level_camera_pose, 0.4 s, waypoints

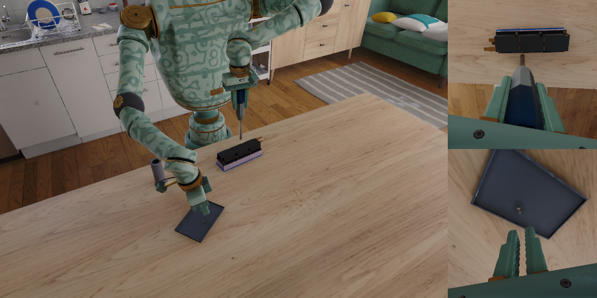R -93 689 570, 20 98 6, -27 0 96, 9. L 31 531 903, 0 100 0, -96 0 -27, 29. Base. Camera 1517, -3 63 78, 100 5 0
R477672393520598506473500596009 L508633476500600500404500473029 B500500500

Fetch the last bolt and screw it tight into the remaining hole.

R477685393520598506472500596010 L508633476500600500404500473000
